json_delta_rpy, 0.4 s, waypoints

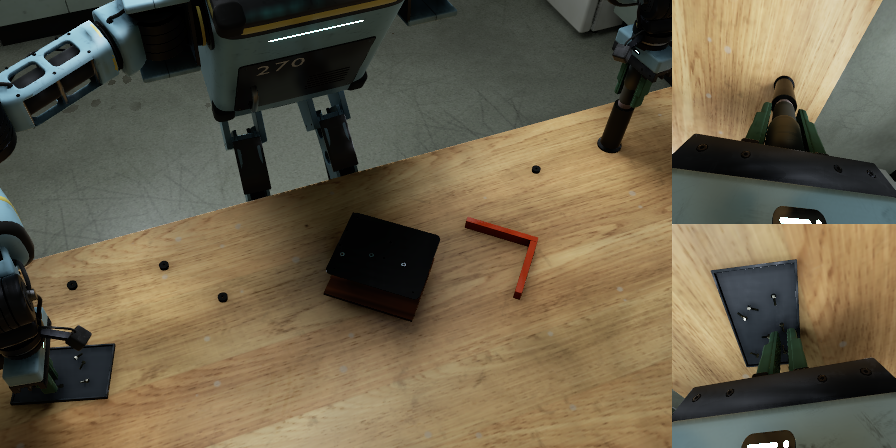R 510 -561 29, -1 -1 -100, 99 -16 -1, 11. L 345 568 134, 0 0 -100, -100 -8 0, 35. Camera 1156 -321 1022, -61 22 -77, 35 94 -1

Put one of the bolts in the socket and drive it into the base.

{"right": {"position": {"x": -0.1, "y": -0.5, "z": -6.4}, "rotation": {"roll": -0.1, "pitch": -0.1, "yaw": -0.5}}, "left": {"position": {"x": -0.5, "y": 0.3, "z": 0.3}, "rotation": {"roll": -0.3, "pitch": 0.4, "yaw": 0.2}, "grip": 0.00}}
